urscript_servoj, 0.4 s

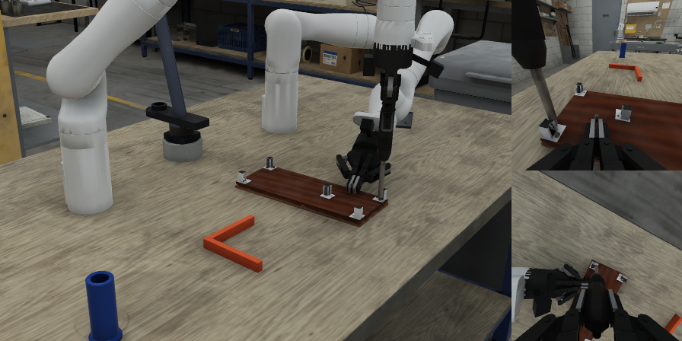R joints 36 45 -7 58 5 76 -15, 531 53 201, 1 1 -100, 46 -89 0, 28. L joints -44 93 -58 122 50 -9 57, 464 63 34, 24 -91 -34, -97 -26 1, 2. Camera 1074 -1027 571, -58 72 -38, 77 63 1
servoj([0.6295, 0.7909, -0.1172, 1.0182, 0.0894, 1.3258, -0.2565]) # right
rq_move(171) # right
servoj([-0.7696, 1.6277, -1.0076, 2.1332, 0.8787, -0.1654, 1.0020]) # left
rq_move(250) # left

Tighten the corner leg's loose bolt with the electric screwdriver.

servoj([0.6307, 0.7946, -0.1169, 1.0212, 0.0897, 1.3198, -0.2573]) # right
rq_move(255) # right
servoj([-0.7678, 1.6259, -1.0055, 2.1323, 0.8773, -0.1662, 1.0017]) # left
rq_move(255) # left
